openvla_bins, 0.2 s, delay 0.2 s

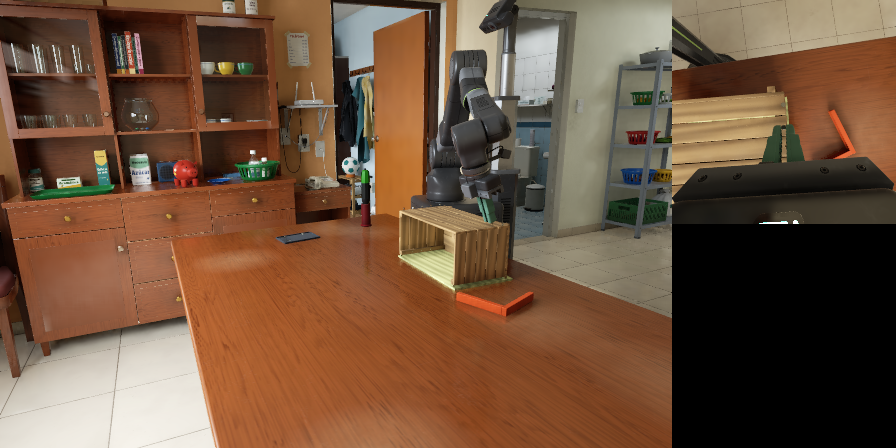R 403 -18 1158, 36 87 33, 34 21 -92, 6. Base. Camera 1210, -3 -97 -23

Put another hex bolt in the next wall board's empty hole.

128 130 129 128 128 128 0 128 128 128
